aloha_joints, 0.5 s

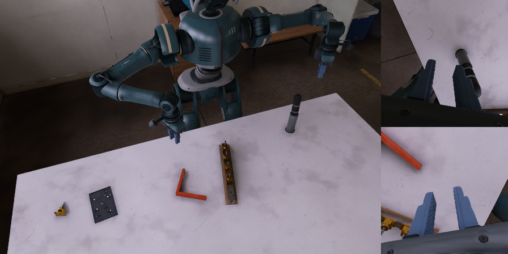R joints 64 71 -74 127 -102 88 -61, 350 -281 167, 0 0 -100, -90 -44 0, 26. L joints 120 97 -103 123 -84 105 -93, 302 422 298, 0 -1 -100, 86 -50 1, 26. Torso joints 421. Base. Camera 1199 -412 1123, -67 16 -72, 29 96 -5
[2.092, 1.694, -1.803, 2.152, -1.460, 1.836, -1.620, 0.24, 1.122, 1.232, -1.291, 2.210, -1.775, 1.542, -1.063, 0.24, 0.421, 0.000, 0.000, 0.000]

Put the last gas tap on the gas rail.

[2.092, 1.694, -1.803, 2.152, -1.461, 1.836, -1.619, 0.24, 1.111, 1.328, -1.284, 2.265, -1.756, 1.519, -1.169, 0.24, 0.421, 0.000, 0.000, 0.000]
